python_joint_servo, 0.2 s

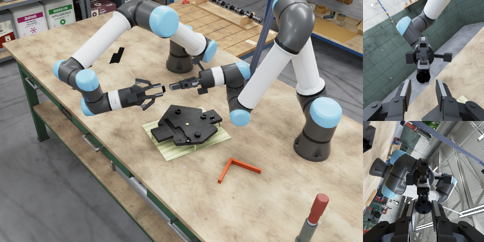R joints 8 51 61 9 52 -128, 500 -71 225, -85 49 17, -12 -51 85, 24. L joints 42 26 132 237 102 -28, 436 -34 239, 85 -50 -18, -51 -70 -49, 38. Camera 1241 849 1063, -53 -55 -64, -74 67 4
right.servo_j([0.147, 0.896, 1.062, 0.163, 0.915, -2.230])
right.gripper.move(0.024)
left.servo_j([0.736, 0.450, 2.302, 4.137, 1.780, -0.484])
left.gripper.move(0.038)

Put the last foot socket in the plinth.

right.gripper.move(0.000)
left.servo_j([0.733, 0.457, 2.289, 4.131, 1.777, -0.485])
